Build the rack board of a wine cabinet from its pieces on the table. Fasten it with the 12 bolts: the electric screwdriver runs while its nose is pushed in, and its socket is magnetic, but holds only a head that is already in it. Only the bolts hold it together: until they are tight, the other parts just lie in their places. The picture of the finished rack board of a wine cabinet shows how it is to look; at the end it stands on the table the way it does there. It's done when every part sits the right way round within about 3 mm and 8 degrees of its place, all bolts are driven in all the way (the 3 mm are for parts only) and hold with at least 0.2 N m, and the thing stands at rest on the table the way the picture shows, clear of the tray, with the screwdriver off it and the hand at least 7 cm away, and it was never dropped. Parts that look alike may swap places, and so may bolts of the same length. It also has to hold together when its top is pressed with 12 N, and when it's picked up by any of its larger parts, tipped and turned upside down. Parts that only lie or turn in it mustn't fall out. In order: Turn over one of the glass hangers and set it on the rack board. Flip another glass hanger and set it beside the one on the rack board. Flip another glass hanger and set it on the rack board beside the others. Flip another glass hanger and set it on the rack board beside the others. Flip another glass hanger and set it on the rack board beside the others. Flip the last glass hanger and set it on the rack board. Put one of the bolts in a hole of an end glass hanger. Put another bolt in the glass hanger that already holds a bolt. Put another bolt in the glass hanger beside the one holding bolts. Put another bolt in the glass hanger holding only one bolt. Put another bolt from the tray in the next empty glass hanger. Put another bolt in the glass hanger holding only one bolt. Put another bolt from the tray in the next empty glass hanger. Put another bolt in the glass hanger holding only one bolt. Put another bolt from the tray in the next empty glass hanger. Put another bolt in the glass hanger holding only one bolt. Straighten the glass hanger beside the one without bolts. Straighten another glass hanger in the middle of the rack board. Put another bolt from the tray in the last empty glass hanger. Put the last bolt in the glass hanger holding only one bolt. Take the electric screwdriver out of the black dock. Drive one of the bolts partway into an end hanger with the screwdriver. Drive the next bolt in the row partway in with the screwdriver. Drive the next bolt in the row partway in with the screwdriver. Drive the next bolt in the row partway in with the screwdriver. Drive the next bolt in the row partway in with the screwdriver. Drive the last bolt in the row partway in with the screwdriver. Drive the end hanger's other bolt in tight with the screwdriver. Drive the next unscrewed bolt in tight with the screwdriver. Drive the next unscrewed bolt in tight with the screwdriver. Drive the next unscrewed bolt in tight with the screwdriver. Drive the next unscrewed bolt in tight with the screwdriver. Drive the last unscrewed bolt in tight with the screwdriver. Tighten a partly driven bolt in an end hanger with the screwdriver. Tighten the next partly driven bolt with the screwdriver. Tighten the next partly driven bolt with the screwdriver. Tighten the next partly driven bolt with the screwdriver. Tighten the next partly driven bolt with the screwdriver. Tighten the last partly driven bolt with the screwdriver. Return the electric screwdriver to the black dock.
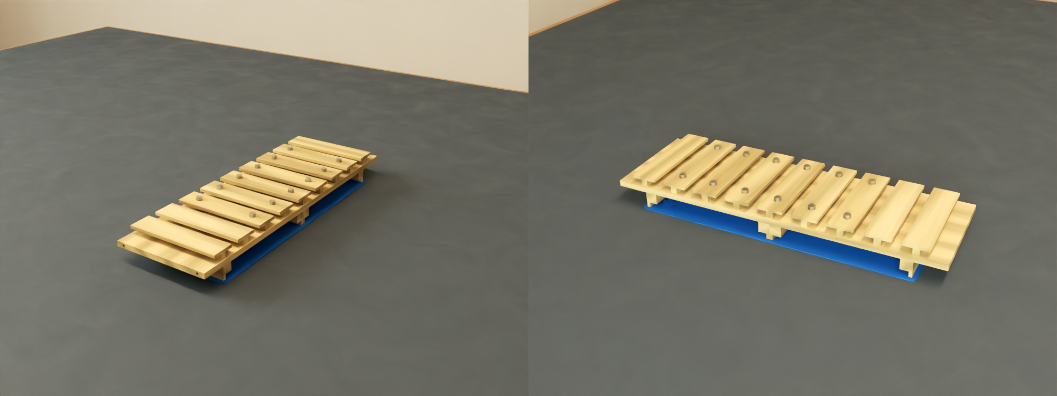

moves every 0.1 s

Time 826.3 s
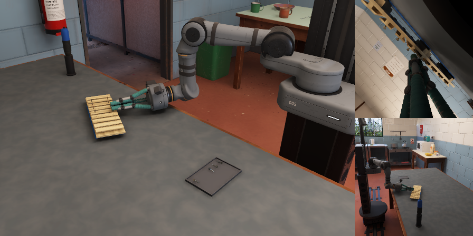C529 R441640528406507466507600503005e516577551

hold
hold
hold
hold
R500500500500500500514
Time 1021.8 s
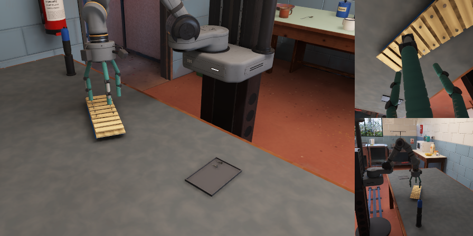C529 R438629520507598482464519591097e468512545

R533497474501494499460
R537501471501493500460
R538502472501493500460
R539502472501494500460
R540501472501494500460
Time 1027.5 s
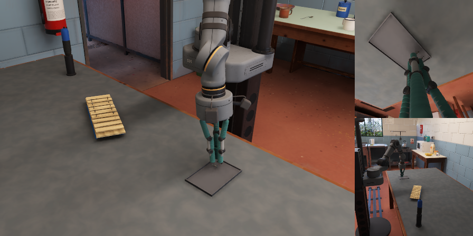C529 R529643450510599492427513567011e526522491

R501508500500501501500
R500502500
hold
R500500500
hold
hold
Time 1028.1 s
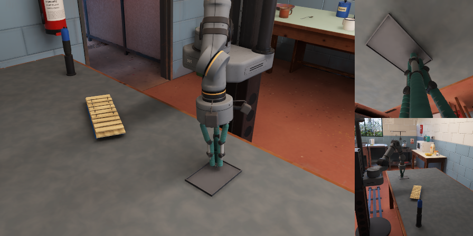C529 R529646450509599491428512568011e527524490

hold
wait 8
R500502500
R500506500e500507501
R500509500
R500507500
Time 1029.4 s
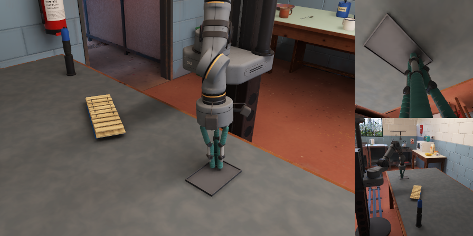C529 R529648450509599492427512568011e527526490

hold
hold
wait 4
R500500500500500499490
hold
hold
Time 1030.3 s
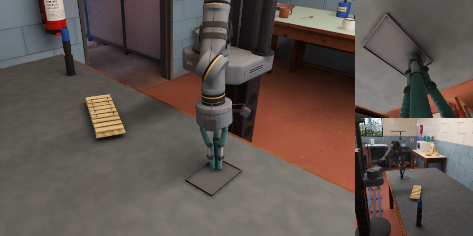C529 R529648450510599492428513568006e526526490

hold
hold
hold
hold
hold
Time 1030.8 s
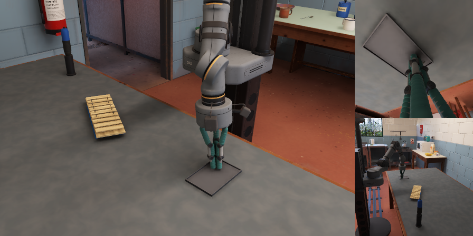C529 R529648450510599491428513568005e526526490

hold
hold
hold
hold
hold
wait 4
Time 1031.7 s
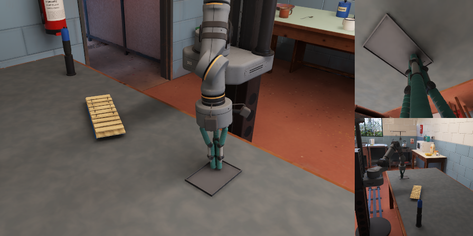C529 R529648450510599491428513568005e526526490

hold
hold
hold
hold
hold
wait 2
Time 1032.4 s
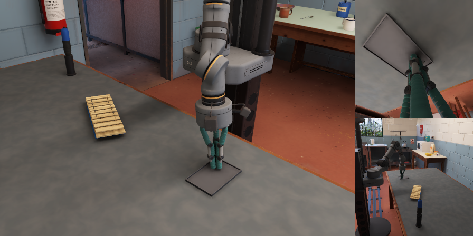C529 R529648450510599491428513568005e526526490

hold
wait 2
R500499500
R500496500
R499492501
R498489501500498500500
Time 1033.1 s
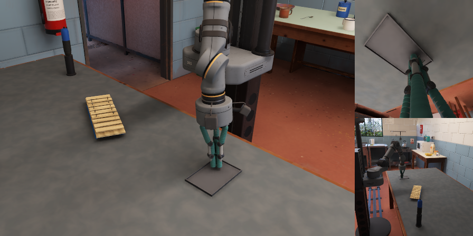C529 R529647450510599491428513568005e526525491

R494488503500494498500
R489487505499488495500
R482488509499481492500
R476489513499475489500
R472491515499471488500
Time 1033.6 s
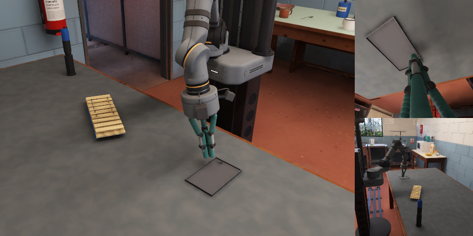C529 R521640454521598494414522546005e515522495

R471492514500468488500
R472493513501467489500
R473493514501466490500
R474493515501465491500
R474493516501464492500
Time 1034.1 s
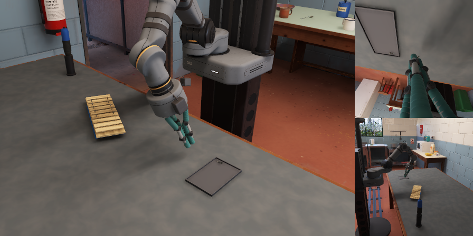C529 R507636462538591514409540489005e496530494

R475494515501464492500
R476496514501463493500
R476497512501463493500
R477497512501463493500
R477497512501463493500
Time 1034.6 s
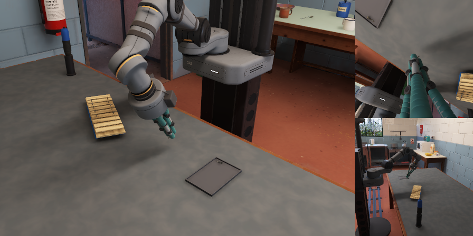C529 R494633469533586539442551437005e489542489

R478497512502463493500
R478496513503463494500
R478497513504463494500
R478497513505462494500
R477498513506463495500
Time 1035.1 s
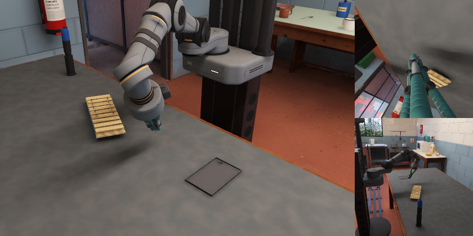C529 R481630476510581558501558419005e492548484

R478499514508463496500
R477499513508462498500
R477498512509462499500
R477498512509462500500
R477498512509463503500
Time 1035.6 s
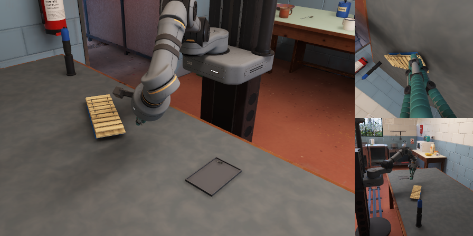C529 R469630483470571563552568448005e501544484

R477498513508464506500
R476498515507465509500
R474501516506466511500
R473502517505467513500
R473502518503468514500
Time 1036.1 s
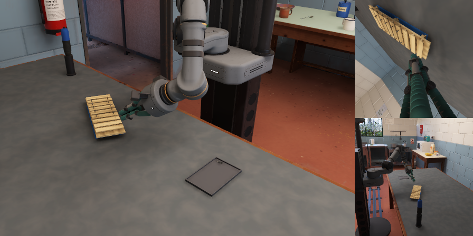C529 R455629491425554538557582495005e510537490

R474501519500470515500
R475501520497473516500
R474502519495475516500
R473504517493477516500e501552510
R474505516491480515500e494560515
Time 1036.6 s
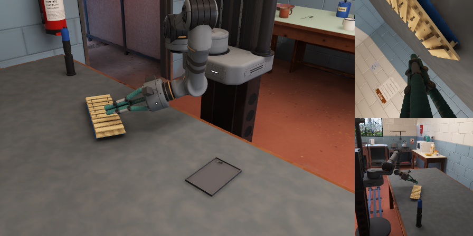C529 R441630501404528492527595512005e515552494

R477505514490482514500
R482508512491485511500
R487514510494489508500
R492515507496494505500
R495514503
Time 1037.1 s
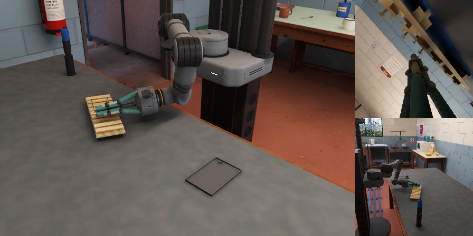C529 R432636507406508466507600502005e507581500

R498511501e495510505
R499507500
hold
hold
hold
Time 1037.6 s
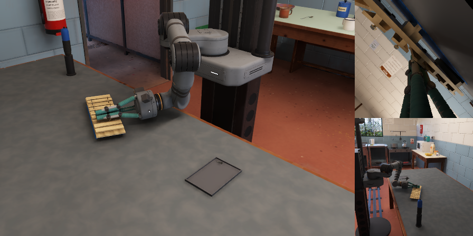C529 R432639507406508466507600502005e505584501

hold
hold
hold
hold
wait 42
R500500501
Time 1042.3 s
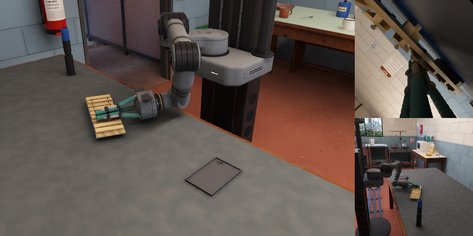C529 R432639507406508466507600502005e505584501

R500500501501499500500
R500500501
R500500500500500500500
R500500500
hold
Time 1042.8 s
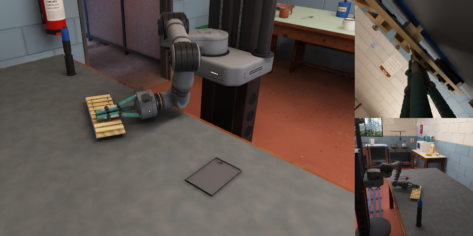C529 R432639507406508466507600503005e505584501

hold
hold
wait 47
R501500500
R501500500499500500500
hold
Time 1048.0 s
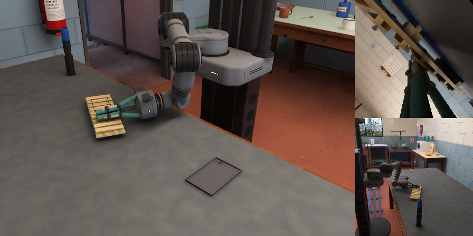C529 R432639507406508466507600502005e506584501

hold
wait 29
R500501500
R500504500
R500505500
hold
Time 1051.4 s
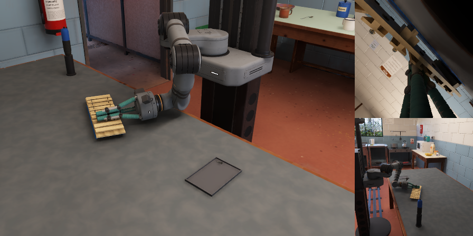C529 R432640507406507466507600502005e506585501

hold
hold
hold
hold
hold
hold
hold
hold
hold
hold
hold
hold
hold
hold
hold
hold
R500501500
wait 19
R500499500
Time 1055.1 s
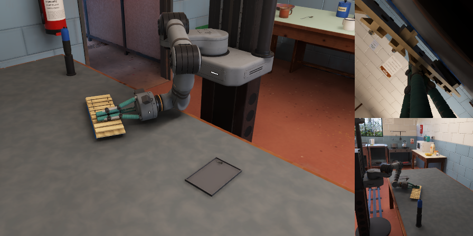C529 R432641507406508466507600502005e506586501

hold
hold
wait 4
R500500500500500500514
R500500500500500500503
hold
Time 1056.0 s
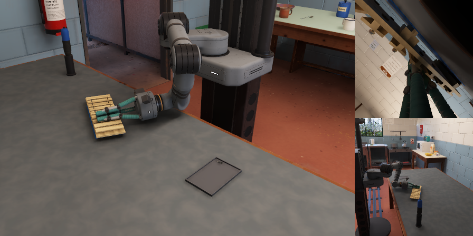C529 R432640507406508466507600502012e506585501

hold
hold
hold
hold
hold
